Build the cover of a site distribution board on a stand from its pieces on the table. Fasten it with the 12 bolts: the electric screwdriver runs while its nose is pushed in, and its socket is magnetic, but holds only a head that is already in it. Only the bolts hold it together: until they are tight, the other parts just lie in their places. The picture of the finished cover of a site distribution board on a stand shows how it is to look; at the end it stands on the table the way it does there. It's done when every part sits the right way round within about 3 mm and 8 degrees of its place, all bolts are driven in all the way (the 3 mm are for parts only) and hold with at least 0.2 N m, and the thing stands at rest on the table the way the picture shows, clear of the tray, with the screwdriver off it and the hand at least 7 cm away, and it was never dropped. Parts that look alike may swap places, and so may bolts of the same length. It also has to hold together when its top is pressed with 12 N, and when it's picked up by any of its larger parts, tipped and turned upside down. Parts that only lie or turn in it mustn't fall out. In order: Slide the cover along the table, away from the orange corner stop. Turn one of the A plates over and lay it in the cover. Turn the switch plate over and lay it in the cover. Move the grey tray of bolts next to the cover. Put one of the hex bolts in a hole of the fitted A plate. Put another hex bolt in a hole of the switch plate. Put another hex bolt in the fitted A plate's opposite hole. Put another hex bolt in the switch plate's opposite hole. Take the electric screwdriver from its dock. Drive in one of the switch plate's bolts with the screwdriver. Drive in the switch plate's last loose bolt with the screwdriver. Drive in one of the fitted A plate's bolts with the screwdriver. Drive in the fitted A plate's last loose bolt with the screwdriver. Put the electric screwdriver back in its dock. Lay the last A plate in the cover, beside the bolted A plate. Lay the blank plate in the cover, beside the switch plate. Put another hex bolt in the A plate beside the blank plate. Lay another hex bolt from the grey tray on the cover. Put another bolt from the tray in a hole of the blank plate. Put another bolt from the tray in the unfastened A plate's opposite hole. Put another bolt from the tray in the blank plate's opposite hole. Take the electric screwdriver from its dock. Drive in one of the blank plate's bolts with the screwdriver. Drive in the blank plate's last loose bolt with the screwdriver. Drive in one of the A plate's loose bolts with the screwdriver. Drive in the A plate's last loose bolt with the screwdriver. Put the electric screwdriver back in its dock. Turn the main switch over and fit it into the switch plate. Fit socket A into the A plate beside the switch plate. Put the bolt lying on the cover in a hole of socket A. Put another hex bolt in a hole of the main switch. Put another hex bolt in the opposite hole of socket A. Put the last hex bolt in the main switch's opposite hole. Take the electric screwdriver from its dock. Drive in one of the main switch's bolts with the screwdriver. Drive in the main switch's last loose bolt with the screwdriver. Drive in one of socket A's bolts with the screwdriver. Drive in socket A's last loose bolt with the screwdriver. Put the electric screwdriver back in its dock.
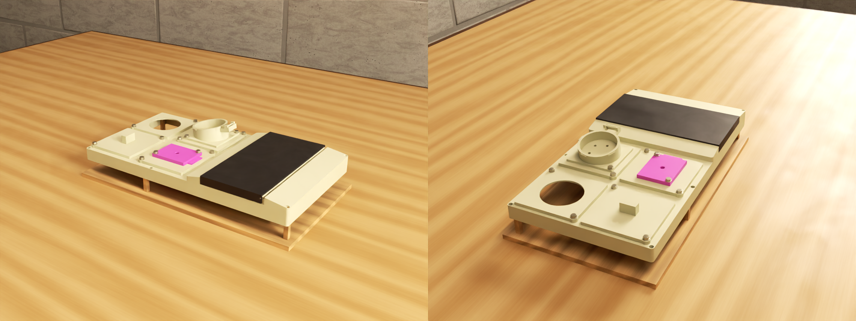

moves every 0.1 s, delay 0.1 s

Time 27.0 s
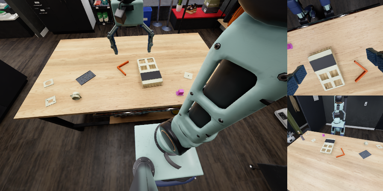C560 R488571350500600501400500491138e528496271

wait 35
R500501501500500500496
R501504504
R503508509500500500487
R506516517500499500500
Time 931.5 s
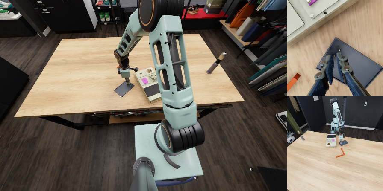C560 R469660371499600500512500401011e512526328

R500504500
R500503500
R500500500
hold
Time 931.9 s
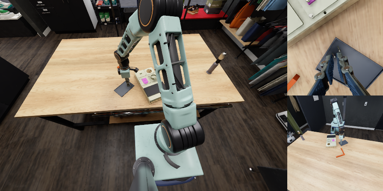C560 R468661372499600500512500401011e511527329

hold
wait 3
R500500500500500500496
hold
hold
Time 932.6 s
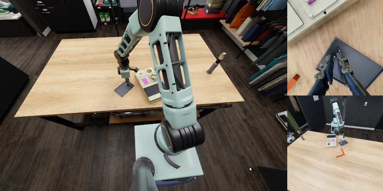C560 R469661371499600500512500401011e511527329

hold
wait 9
R500497500
R501492500
R504484498
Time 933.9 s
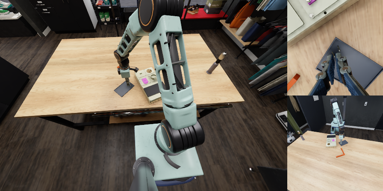C560 R469660371499600500512500401006e512527328

R507476497500501500500
R511467494500502500500
R514464491499502500500
R519465490499503500500
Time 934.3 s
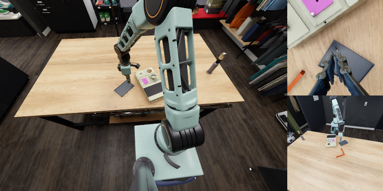C560 R471651370499600500510500401006e515520323

R523471489499504500500
R527481487500505499500
R531490484500505499500
R532498483499505500500
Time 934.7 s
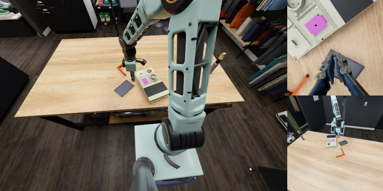C560 R483638364499600501503501400006e523510312

R533502483499505500500
R533507483499505500500
R533512484500505499500
R530515486500505499500
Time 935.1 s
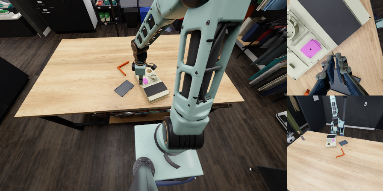C560 R497639357499600500496500400007e528505305

R526517487499504500500
R519514491499503500500
R513511494500502499500
R506506497
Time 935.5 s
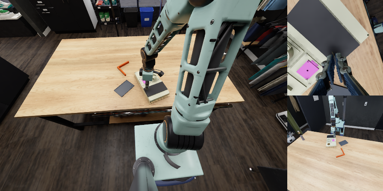C560 R508646352499600500490500400006e531505305

R501504498500501500500
hold
hold
hold
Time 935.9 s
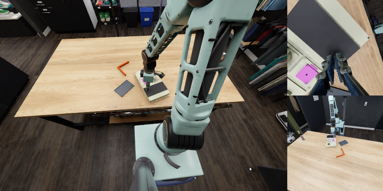C560 R508647351499600500489500401006e532506305

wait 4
R500501499
R500502499
R500503500
R500503500
R501502501
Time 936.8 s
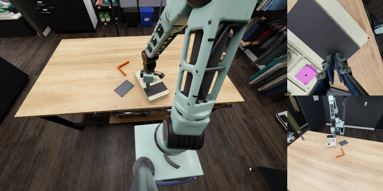C560 R508648351499600500489500401006e531506306

R500500500
hold
R500500500
hold
hold
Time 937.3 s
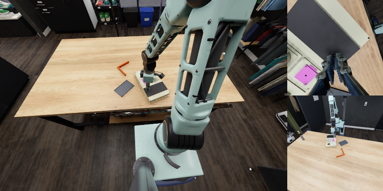C560 R509648351499600500489500401006e531506306

hold
hold
hold
R500500500500500500505
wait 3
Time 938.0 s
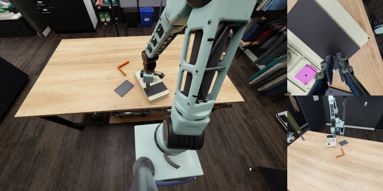C560 R509648351499600500489500401012e531506306

R500499500
R500497500500499499500
R500495500500498495500
R499495499499497488500
